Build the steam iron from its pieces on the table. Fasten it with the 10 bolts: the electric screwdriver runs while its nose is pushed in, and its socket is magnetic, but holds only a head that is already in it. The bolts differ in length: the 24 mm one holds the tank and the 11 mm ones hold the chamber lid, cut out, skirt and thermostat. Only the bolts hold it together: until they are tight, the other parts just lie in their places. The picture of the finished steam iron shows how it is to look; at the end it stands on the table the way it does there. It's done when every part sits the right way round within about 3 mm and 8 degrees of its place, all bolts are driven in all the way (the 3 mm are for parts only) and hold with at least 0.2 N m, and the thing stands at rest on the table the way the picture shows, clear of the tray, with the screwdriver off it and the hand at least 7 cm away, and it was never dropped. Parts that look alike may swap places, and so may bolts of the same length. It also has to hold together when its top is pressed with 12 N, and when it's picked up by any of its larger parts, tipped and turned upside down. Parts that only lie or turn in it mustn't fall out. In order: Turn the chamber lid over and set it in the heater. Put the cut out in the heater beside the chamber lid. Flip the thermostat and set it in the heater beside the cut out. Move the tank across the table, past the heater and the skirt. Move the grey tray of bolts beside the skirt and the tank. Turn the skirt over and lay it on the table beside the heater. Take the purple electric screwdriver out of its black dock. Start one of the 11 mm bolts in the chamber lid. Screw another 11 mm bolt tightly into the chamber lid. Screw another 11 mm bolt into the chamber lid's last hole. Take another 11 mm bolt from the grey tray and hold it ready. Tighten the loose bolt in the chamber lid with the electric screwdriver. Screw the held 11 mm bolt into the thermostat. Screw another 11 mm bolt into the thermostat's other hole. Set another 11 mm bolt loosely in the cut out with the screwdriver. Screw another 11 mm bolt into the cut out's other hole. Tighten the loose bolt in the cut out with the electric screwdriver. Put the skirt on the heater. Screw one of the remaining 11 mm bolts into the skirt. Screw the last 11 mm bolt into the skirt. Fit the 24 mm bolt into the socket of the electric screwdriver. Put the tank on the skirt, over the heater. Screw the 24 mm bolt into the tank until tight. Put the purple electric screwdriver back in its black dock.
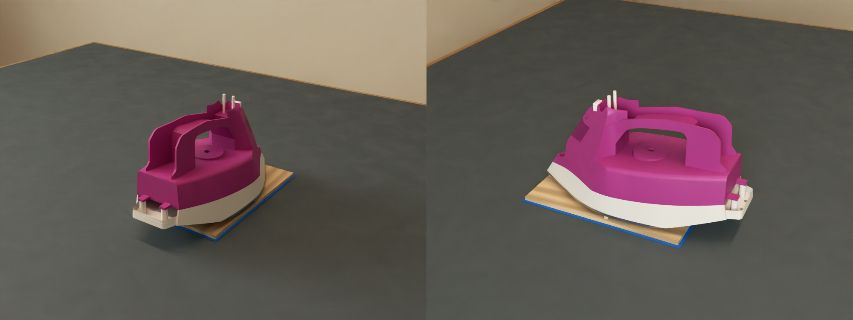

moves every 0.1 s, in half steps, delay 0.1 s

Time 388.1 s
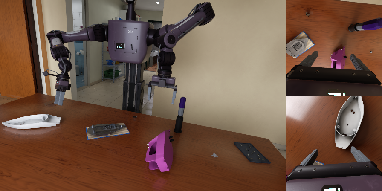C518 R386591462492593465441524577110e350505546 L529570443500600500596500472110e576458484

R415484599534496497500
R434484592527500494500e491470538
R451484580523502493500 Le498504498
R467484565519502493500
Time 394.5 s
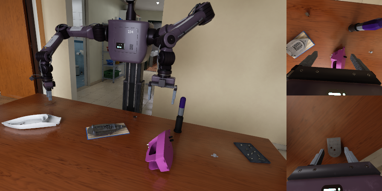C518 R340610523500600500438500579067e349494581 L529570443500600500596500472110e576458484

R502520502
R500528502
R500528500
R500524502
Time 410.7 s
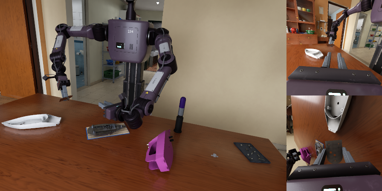C518 R390593484540574446456567560053e349494581 L455576439424500565565501576021e536524467

R586470437471502478500e492522445
R586468435469502478500
R586468435469502478500
R586472439471502478500e503542423
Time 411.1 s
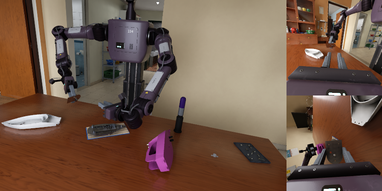C518 R408586469550552431469585543053e347498571 L455576439424500565565501576021e535524467

R584470437469502480500
R584466437469502480500
R584468439469502480500
R581470442471502480500
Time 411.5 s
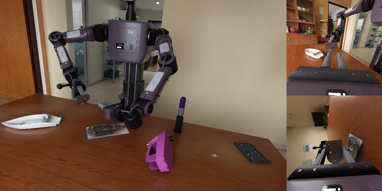C518 R427579455556527421484596522053e349508554 L454576439424500565565501576021e536525466

R575470445473502480500
R562476453475500483500
R546484467482500488500e536538454
R528490482491502493500
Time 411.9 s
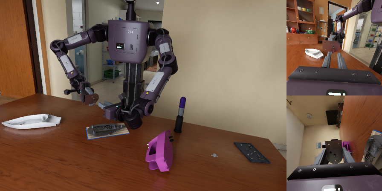C518 R442574444558504418498600503053e358522541 L455576438424500565565501576021e536525466

R511494494496502499500
hold
hold
hold
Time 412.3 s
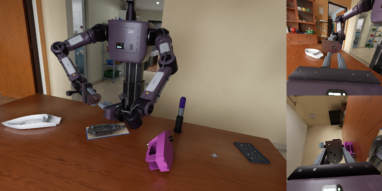C518 R444573442557500418500600500053e360525537 L455576439424500565565501576021e536525466

hold
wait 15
L495498507500502500500
L486498514
L479500521500502502500
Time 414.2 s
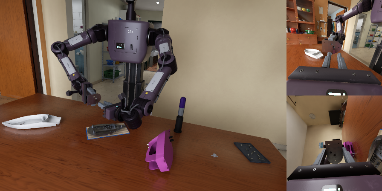C518 R444573442557500418500600500053e360524537 L454576439425500566566501575021e536525466

L479498521
L481498521
L484498516
R502498502 L486498516
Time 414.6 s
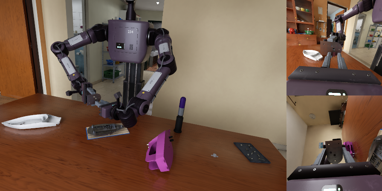C518 R444573442557500418500600500053e360524537 L449576443425499566566501575021e535525467

L488496514
L492496511
L497498507
hold
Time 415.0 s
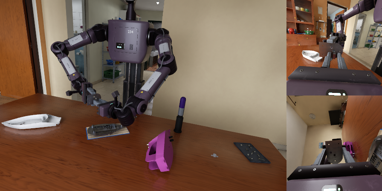C518 R444573442557500418500600500053e360524537 L446576445425499566566501575021e535525466

L503498504500500500479
hold
hold
hold
hold
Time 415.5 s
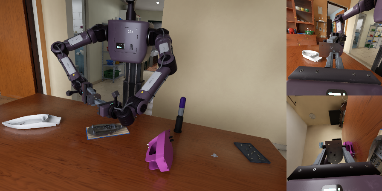C518 R444573442557500418500600500053e360524537 L447576445425499566566501575007e535525466

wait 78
R500498502500500500514
R500498502500500500512
hold
hold
hold
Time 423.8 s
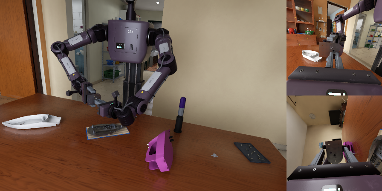C518 R444573442557500418500600500065e360524537 L447576445425499566566501575007e535525466

hold
R501500504
R495500511
R489498520
R484498527
R484498529
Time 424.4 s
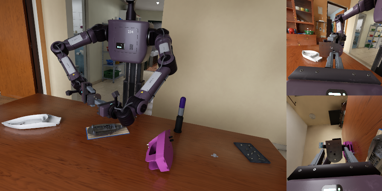C518 R442573444557501418500600500065e359524539 L447576445425499566566501575007e535525466

R488498526
R487500522502498502500 L503500504498500498500
R477504523512488510500 L509512507486506486500
R466506529521478521500 L516524510472512474500
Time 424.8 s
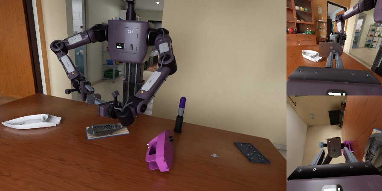C518 R439573449557501418499600501065e357522543 L447576445425500566566501575007e536524466

R450510544533468534500 L524536511460516461500
R433514556543460544500 L532544514451518452500
R422516564544456552500 L538546511444520449500
R419516568542454557500 L541546506441520452500e456384486
